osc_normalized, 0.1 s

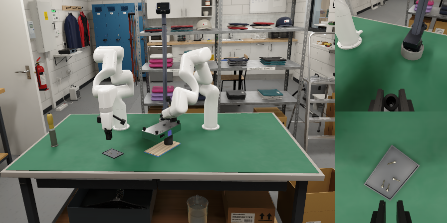R 490 -293 125, 0 0 -100, 100 0 0, 14. L 305 39 177, -79 -38 -47, -43 90 0, 19. Camera 2058 202 797, -94 -9 -32, -8 100 -3

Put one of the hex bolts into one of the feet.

[0.000, 0.000, 0.000, 0.000, 0.000, 0.000, 0.69, 0.001, -0.004, -0.007, 0.000, 0.000, 0.000, 0.77]
